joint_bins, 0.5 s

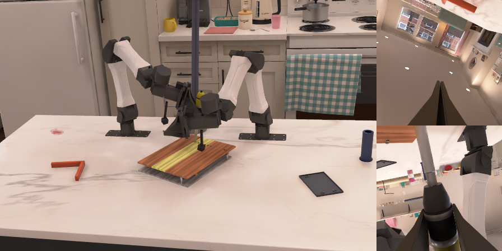R joints 50 -12 129 1 46 -20, 217 56 932, -12 93 -34, -99 -13 1, 32. L joints 24 17 119 -37 28 4, 408 -25 918, 5 -100 -7, 98 7 -21, 1. Camera 2036 417 1634, -90 -20 -38, -19 98 -6

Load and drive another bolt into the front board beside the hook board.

158 168 60 205 174 112 93 128 128 128 128 128 128 0
